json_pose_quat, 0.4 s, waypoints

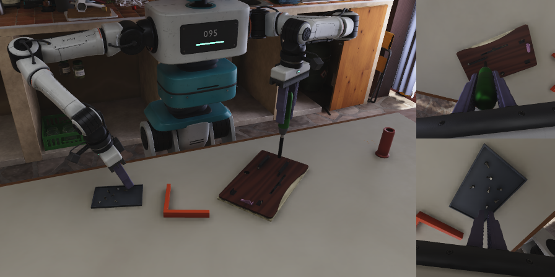R 307 -346 32, -6 35 -93, -99 -14 1, 8. L 432 119 228, 0 0 -100, 34 -94 0, 32. Base. Camera 1269 -531 774, -77 37 -52, 42 91 2
{"right": {"position": [0.307, -0.346, 0.032], "rotation": [0.116, -0.743, 0.644, 0.139], "gripper": 0.008}, "left": {"position": [0.432, 0.119, 0.228], "rotation": [0.001, -0.985, -0.175, 0.000], "gripper": 0.032}, "base": [0.000, 0.000, 0.000]}

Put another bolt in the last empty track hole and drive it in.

{"right": {"position": [0.307, -0.346, 0.028], "rotation": [0.119, -0.730, 0.659, 0.137], "gripper": 0.009}, "left": {"position": [0.432, 0.119, 0.230], "gripper": 0.000}}
